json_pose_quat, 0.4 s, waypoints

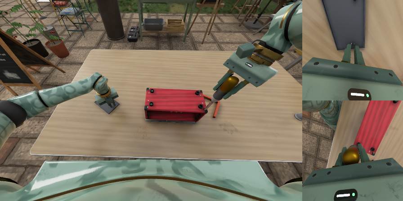R 363 -254 305, -17 30 -94, 87 49 0, 34. L 468 248 33, 0 0 -100, 56 -83 0, 11. Base. Head 0 57. Camera 140 0 591, 54 0 -84, 0 -100 0
{"right": {"position": [0.363, -0.254, 0.305], "rotation": [0.152, -0.497, -0.850, -0.089], "gripper": 0.034}, "left": {"position": [0.468, 0.248, 0.033], "rotation": [0.001, -0.957, -0.291, -0.003], "gripper": 0.011}, "base": [0.000, 0.000, 0.000], "head": [0.000, 0.996]}

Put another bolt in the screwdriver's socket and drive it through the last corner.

{"right": {"position": [0.364, -0.253, 0.304], "gripper": 0.024}}
